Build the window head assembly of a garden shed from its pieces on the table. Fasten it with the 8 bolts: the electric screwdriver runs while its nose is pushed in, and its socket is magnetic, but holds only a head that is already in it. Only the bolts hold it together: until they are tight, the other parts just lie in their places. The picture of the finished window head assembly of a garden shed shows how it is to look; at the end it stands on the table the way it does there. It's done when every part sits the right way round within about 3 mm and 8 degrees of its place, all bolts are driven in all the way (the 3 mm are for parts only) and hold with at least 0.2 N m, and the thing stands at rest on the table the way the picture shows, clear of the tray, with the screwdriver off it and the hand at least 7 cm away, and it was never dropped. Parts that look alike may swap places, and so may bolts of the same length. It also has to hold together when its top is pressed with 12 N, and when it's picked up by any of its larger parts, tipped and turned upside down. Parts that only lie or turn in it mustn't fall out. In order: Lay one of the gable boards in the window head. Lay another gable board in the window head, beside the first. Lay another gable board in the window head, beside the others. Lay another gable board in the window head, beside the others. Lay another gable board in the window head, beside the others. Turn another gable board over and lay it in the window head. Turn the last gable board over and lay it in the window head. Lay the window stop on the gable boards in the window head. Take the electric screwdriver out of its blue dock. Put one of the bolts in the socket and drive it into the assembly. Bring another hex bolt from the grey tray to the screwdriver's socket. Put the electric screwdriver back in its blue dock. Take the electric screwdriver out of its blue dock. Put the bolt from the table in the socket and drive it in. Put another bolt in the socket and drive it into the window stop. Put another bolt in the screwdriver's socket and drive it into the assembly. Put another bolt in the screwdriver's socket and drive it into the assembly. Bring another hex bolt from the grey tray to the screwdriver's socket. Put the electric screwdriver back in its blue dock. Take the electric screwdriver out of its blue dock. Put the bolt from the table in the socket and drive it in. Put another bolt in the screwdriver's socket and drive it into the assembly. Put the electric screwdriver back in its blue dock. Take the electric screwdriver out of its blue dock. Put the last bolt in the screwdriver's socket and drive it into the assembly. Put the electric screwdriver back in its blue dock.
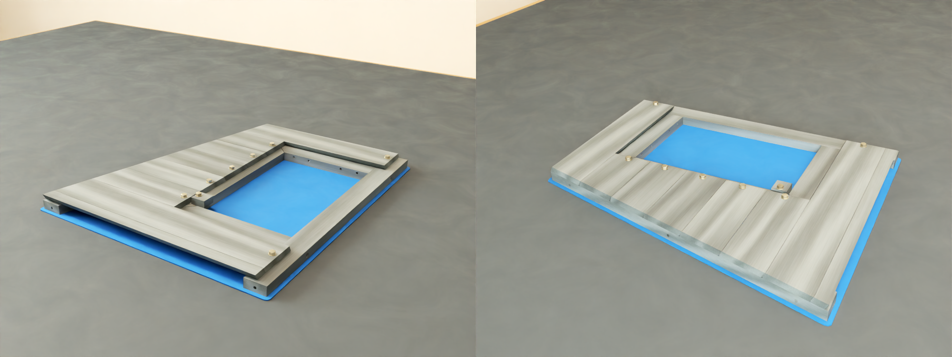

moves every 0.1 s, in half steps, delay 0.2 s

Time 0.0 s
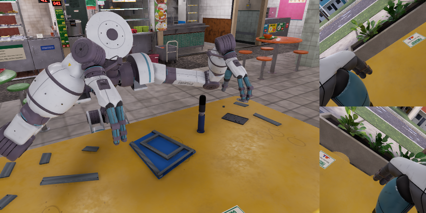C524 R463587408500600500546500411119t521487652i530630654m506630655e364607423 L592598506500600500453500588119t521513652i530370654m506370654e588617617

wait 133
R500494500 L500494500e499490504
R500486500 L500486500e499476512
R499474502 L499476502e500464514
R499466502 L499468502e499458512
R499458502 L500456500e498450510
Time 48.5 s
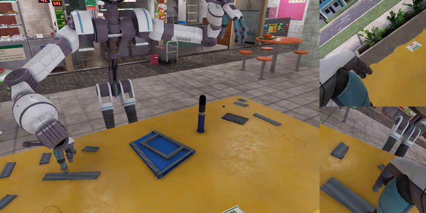C524 R396654447500600498491502600048t521511655i521605657m509554593e335578504 L594538550500600500457500590119t521514652i530370654m506370654e591551665

hold
Rt500495499
hold
hold
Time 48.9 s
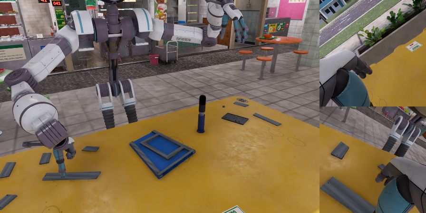C524 R396654447500600498491502600084t522487652i522629653m509554593e335578504 L594538550500600500457500590119t521514652i530370654m506370654e591551665

R500498500t500509501i500490502
R500492500t500512501i500486502e498488495
R501486498501500503500t500514501i500485502
R501480498502502505500t500512500i500488500e501478489
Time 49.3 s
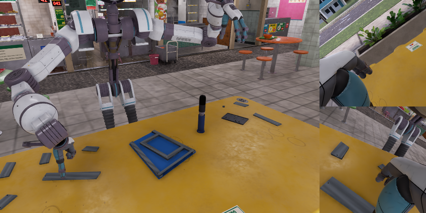C524 R397654447500600498491502600078t522491653i522624654m509554593e335577504 L594538550500600500457500590119t521514652i530370654m506370654e591551665

R504492502503506512500t500511500i500489500e511480485
R507516503503512521500t500511500i500489496e533486482
R509536504505512522500t500510495i501489490
R506538501502508514500t501511488i502490485e535506492
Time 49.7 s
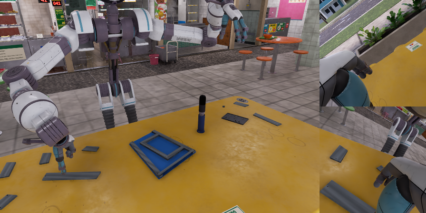C524 R397652447493600500494500600054t522506653i522607654m509554593e338573501 L594538550500600500457500590119t521514652i530370654m506370654e591551665

R500530500501504507500t502510484i503491485
R499514497t501505489i501497492
R500508500t501505491i501497496
R500502500t500506494i499500501m500500499
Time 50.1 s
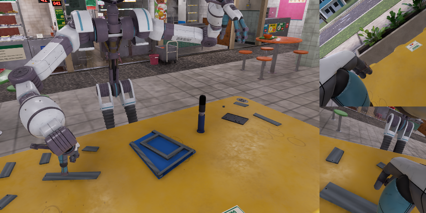C524 R397659447484599502500498600032t524521640i524593637m509554593e344575500 L594538550500600500457500590119t521514652i530370654m506370654e591551665

Rt501509495i500496501m500500497
Rt501511496i501492499m500499496
Rt501512497i501489497m500499496
Rt500495501i500502498m500500502
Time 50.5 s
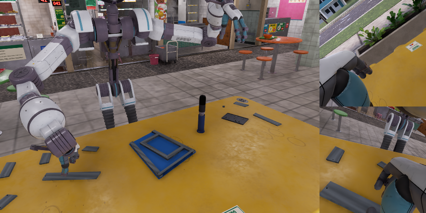C524 R397659447484599502500498600024t524528632i524590637m509554591e344575500 L594538550500600500457500590119t521514652i530370654m506370654e591551665

hold
hold
hold
Ri500501500
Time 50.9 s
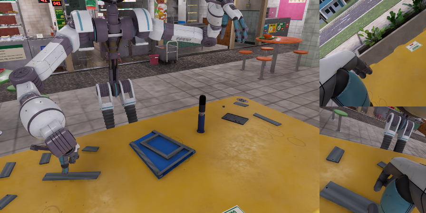C524 R397659447484599502500498600024t524527633i525590635m509554592e344575500 L594538550500600500457500590119t521514652i530370654m506370654e591551665

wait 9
R500502500
R500508500
R500516500
R502532501
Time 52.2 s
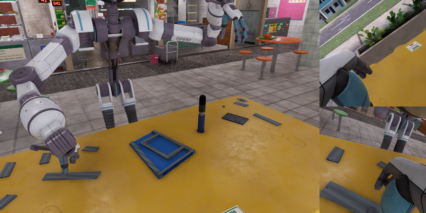C524 R397660447484599502500498600027t524525633i525591635m509554593e344575500 L594538550500600500457500590119t521514652i530370654m506370654e591551665

R502544501
R500546500
R500536500
R500524500
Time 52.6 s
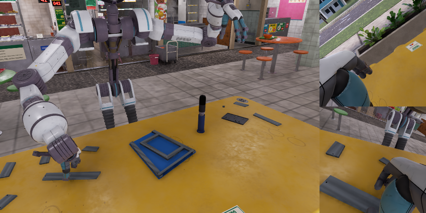C524 R397669447484599503500497600027t524525633i525591635m509554593e348579500 L594538550500600500457500590119t521514652i530370654m506370654e591551665

R499514502
hold
hold
hold
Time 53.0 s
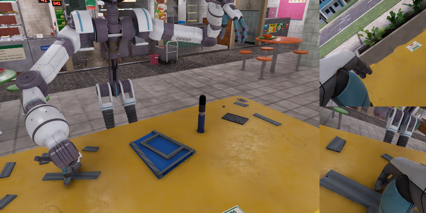C524 R397672448484599502500498600027t524525633i525591635m509554593e349581501 L594538550500600500457500590119t521514652i530370654m506370654e591551665

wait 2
R500502500
R500506500
R501510498
R501510498
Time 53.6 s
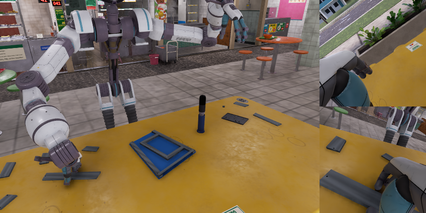C524 R397672448484599502500498600027t524525633i525591635m509554593e349581501 L594538550500600500457500590119t521514652i530370654m506370654e591551665

R500508500
hold
Rt499499501
R500506500
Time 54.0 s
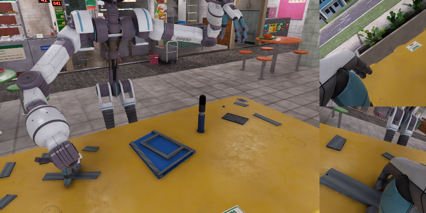C524 R397673447484599502500498600026t525526632i525591635m509554593e350581501 L594538550500600500457500590119t521514652i530370654m506370654e591551665

R500504500t499499502
hold
Rt499501501i500498500
Rt500501500i500499500
Rt500504499i500496499m500500498
Rm500500496
Rt500503500
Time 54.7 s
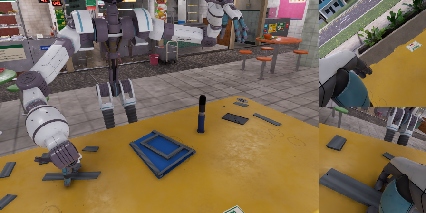C524 R397673447484599502500498600025t524526633i525590635m509554593e350581501 L594538550500600500457500590119t521514652i530370654m506370654e591551665

Rt500503500i500498500m500500496
Rt500504500i500497500m500500497
Rt500505500m500500496
Rt500506499i501496499m500500497
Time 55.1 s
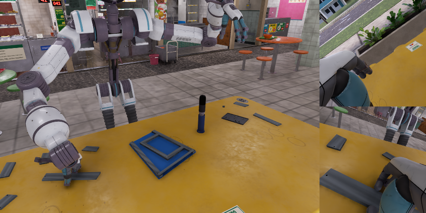C524 R397673447484599502500498600023t525528632i525587634m509554588e350581501 L594538550500600500457500590119t521514652i530370654m506370654e591551665

Ri501495499m500500497
Rt500507499m500501497
Ri501494498m500501497
Rt500508498m500501497
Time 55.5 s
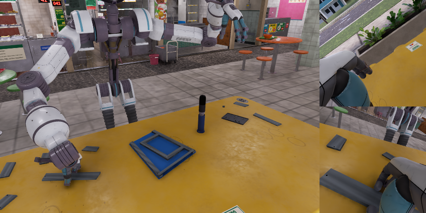C524 R397673447484599502500498600022t525528633i525587635m509554584e350581501 L594538550500600500457500590119t521514652i530370654m506370654e591551665

Rm500501497
hold
Ri500495499
Rm500500499
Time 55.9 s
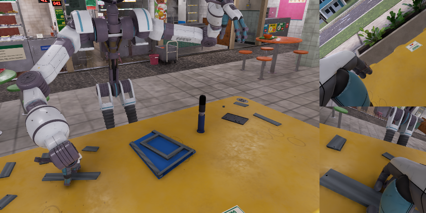C524 R397673447484599502500498600022t524528633i526586634m509556580e350581501 L594538550500600500457500590119t521514652i530370654m506370654e591551665

hold
hold
hold
hold
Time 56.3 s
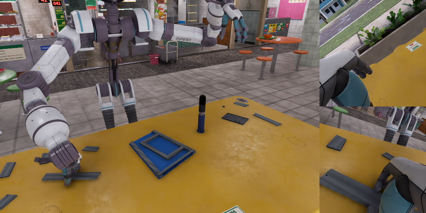C524 R397673447484599502500498600021t524529633i526586634m509556579e350581501 L594538550500600500457500590119t521514652i530370654m506370654e591551665

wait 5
Ri501495500
Rt501508498
hold
R499502502
R500496500
R500476500
R504456500500504500500
R514450502500516496500
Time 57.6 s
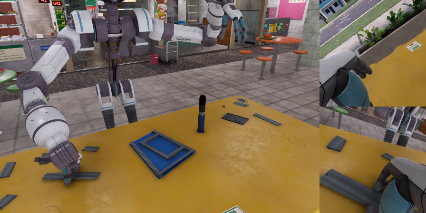C524 R397671447484599502500498600020t525531633i526586636m509556579e349581501 L594538550500600500457500590119t521514652i530370654m506370654e591551665

R527460508499528493500
R533472509500534491500
R537480506502538490500
R541486506502538490500
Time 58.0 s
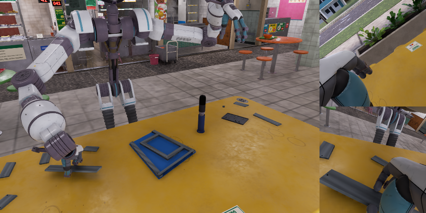C524 R403662449488599504517498598020t525531633i526587636m509556579e344579501 L594538550500600500457500590119t521514652i530370654m506370654e591551665

R548488507502536490500e486504507
R552488511502536490500
R557488511502538490500
R561490511502538490500t500506498
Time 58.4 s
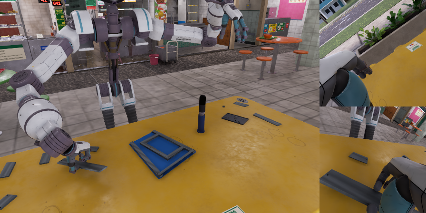C524 R413659450496600508543495590020t525531633i526587636m509556579e341580503 L594538550500600500457500590119t521514652i530370654m506370654e591551665

R564490510502536490500
R565492513502536490500
R567492514502536490500e488512512
R569494513504536491500
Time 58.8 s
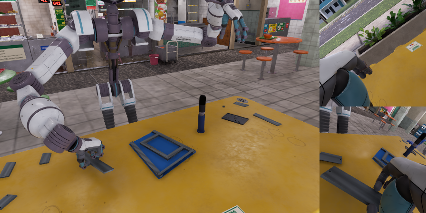C524 R427656453504599509566490575020t525531633i526587636m509556579e339584505 L594538550500600500457500590119t521514652i530370654m506370654e591551665

R571494514504538491500
R574496517503538493500
R576496516503536493500
R577494514503536493500e500514509
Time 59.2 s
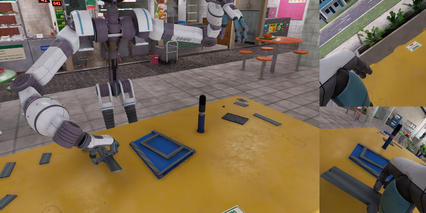C524 R443655456511599510583485553020t525531633i526587636m509556579e338587508 L594538550500600500457500590119t521514652i530370654m506370654e591551665

R576498516503536493500
R576498516503536493500
R578500517505536494500
R576498516505536494500e509512504
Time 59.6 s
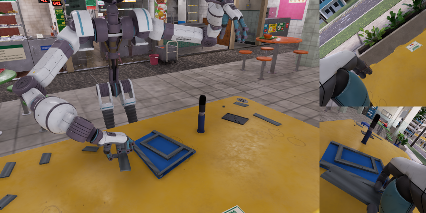C524 R459654459517598510594481529020t525531633i526587636m509556579e339590509 L594538550500600500457500590119t521514652i530370654m506370654e591551666

R575500515504536495500
R575500513504538497500
R576502516504538497500
R576500516504536497500
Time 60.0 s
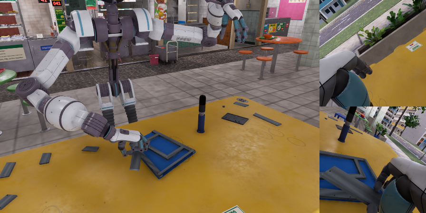C524 R478654463522597509598478498020t525531633i526587636m509556579e343592509 L594538550500600500457500590119t521514652i530370654m506370654e591551666

R575502515505536498500
R573502514505538498500
R569504517503538499500
R567504516502536501500
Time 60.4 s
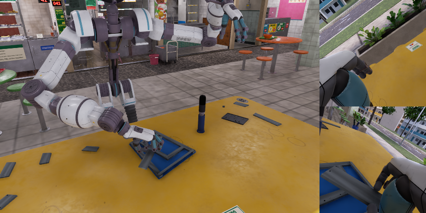C524 R494654466524597508593479471020t525531633i526587636m509556579e350595509 L594538550500600500457500590119t521514652i530370654m506370654e591551666

R564506515502536501500i501493497
R558508514502538501500
R551512513502538501500
R546522511501536503500i501494497e555552533
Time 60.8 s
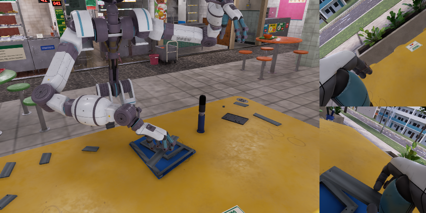C524 R506655469525597504582481446020t525531633i526586636m509556579e360604513 L594538550500600500457500590119t521514652i530370654m506370654e591551666

R540532510501532503500
R526538506499520502500
R511536501
R501526498
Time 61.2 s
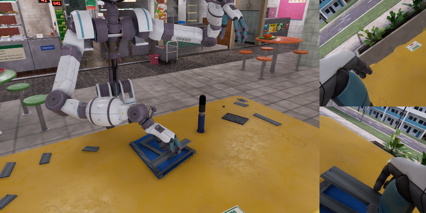C524 R513661470524597502571483432020t525531633i526587635m509556579e370613519 L594538550500600500457500590119t521514652i530370654m506370654e591551665

R500516500
R500508500
hold
hold
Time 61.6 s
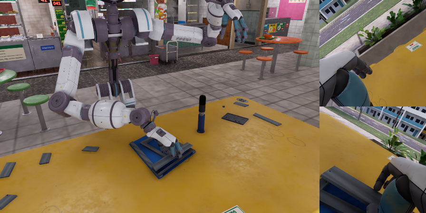C524 R513665470524597501571483432020t525531633i526587635m509556579e371615521 L594538550500600500457500590119t521514652i530370654m506370654e591551665

hold
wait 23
R500504500499498502500
R500510500498494504500
R498514499496492503500
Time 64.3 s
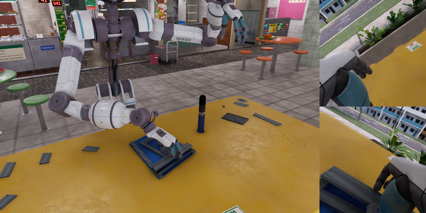C524 R513665470524597500571483432020t525531633i526587635m509556579e371615521 L594538550500600500457500590119t521514652i530370654m506370654e591551665

R496516498496492503500
R497512501
R500506500
hold
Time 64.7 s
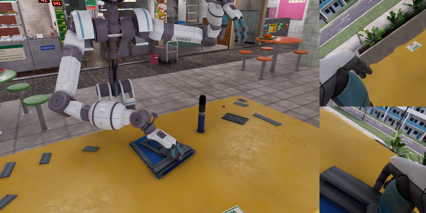C524 R513669470521598499575483436020t525531633i526587635m509556579e371614520 L594538550500600500457500590119t521514652i530370654m506370654e591551665

Rt499505499
hold
hold
hold
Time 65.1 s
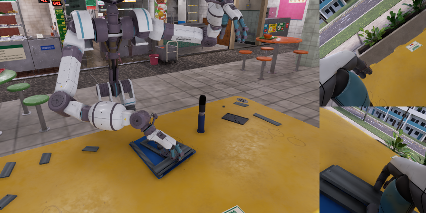C524 R513669470521598499575483436020t525531633i526587635m509556579e371614520 L594538550500600500457500590119t521514652i530370654m506370654e591551665

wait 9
R500500500
R500496500
R500494500
R502496501i501493497
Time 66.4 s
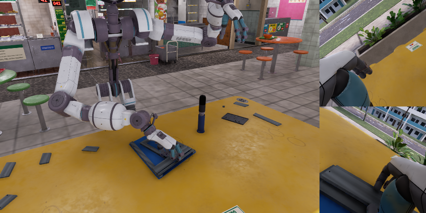C524 R513669470521598499575483436020t524531633i526587635m509556579e371614520 L594538550500600500457500590119t521514652i530370654m506370654e591551665

hold
R502504501t501505498
hold
R500504500
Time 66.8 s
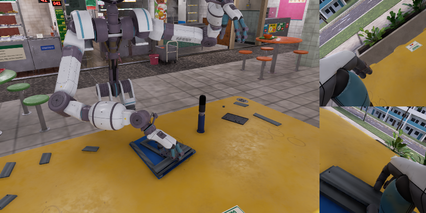C524 R513668470521598499575483436020t524531633i526586635m509556579e371614520 L594538550500600500457500590119t521514652i530370654m506370654e591551665

R500502500
hold
hold
hold
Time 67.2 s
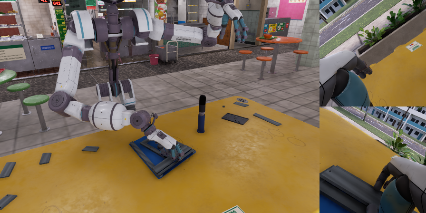C524 R513669470521598499575483436020t525531633i526586635m509556579e371614520 L594538550500600500457500590119t521514652i530370654m506370654e591551665

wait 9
Rt500505499i501494498
Rt500502499i500497499
Rt500499500i500501500
hold
Ri500501500
Rt500498501i500501500
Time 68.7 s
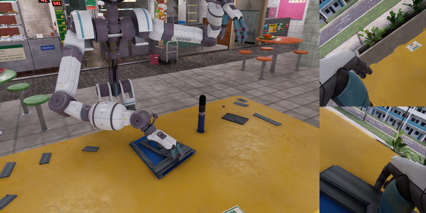C524 R513669470521598499575483436021t525530632i525587635m509556579e371614520 L594538550500600500457500590119t521514652i530370654m506370654e591551665

Rt500497501i500502500
Rt500494501i499504500
Rt500494501
Rt500495500i500502500
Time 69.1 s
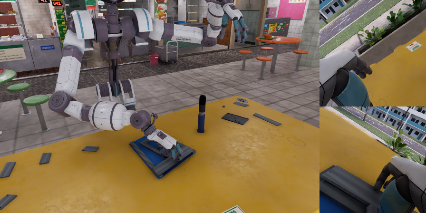C524 R513669470521598499575483436026t525527633i525590635m509556579e371614520 L594538550500600500457500590119t521514652i530370654m506370654e591551665

hold
R500498500503504504500
R503492499508508511500
R504486500511510514500m500499502
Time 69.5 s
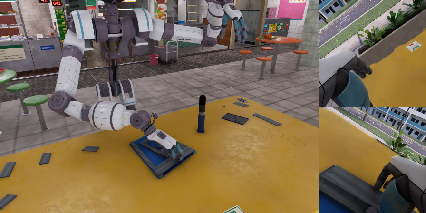C524 R513669470520598500575485435029t525524633i525591635m509556579e372614520 L594538550500600500457500590119t521514652i530370654m506370654e591551665

R504486497512510517500t499500501i499500500m500499511e531480481
R504494497509508513500t500504501i500496500m499499514
R507496494t499505500i500495500
R506500496
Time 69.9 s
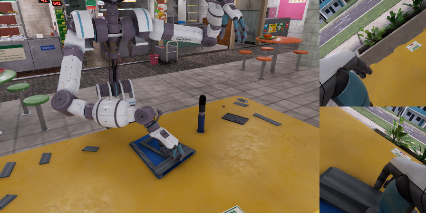C524 R513666470511599507571497429028t524524634i525591635m509554588e378611517 L594538550500600500457500590119t521514652i530370654m506370654e591551665

Rt500504500m500500501
Rt500501499i500498499
Rt501504499i501495498m501500497
R502500501t501510497i502488496m500499496
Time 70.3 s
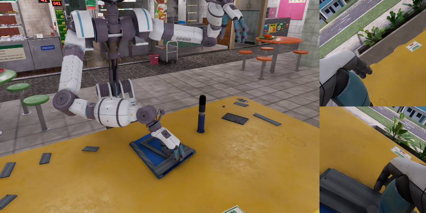C524 R514666469510599507571498429021t524529633i525586635m508554593e379610517 L594538550500600500457500590119t521514652i530370654m506370654e591551665

Rt502518494i503483493
Rt502518494i503484494m500500496
Rt501514495i502488496m500500496
Rt500507499i501494500m500500496
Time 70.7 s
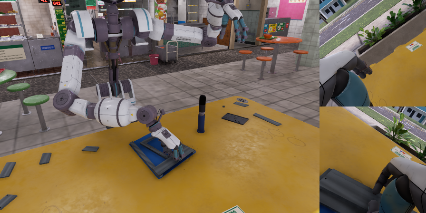C524 R514666469510599507571498429000t526545628i528570628m508554588e379611517 L594538550500600500457500590119t521514652i530370654m506370654e591551665

Rt500502502i500498503m500500496
Rt500503501i500497502m500500496
Rt498492505i498509506m500501508
R500506500m500500508
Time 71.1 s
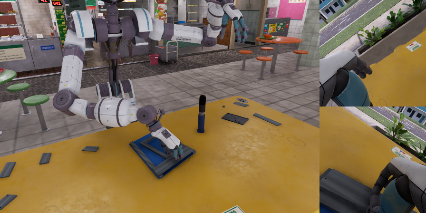C524 R514666469510599507571498429000t526549629i529566631m508554583e379611517 L594538550500600500457500590119t521514652i530370654m506370654e591551665

R500510500m500500503
R499508502m500500503
hold
hold
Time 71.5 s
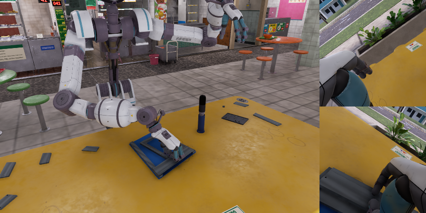C524 R514668469510599507571498429002t524542633i527575635m509554589e379611517 L594538550500600500457500590119t521514652i530370654m506370654e591551665

Rm500501502
hold
R501502498
R501508498
R501512498
R500514500
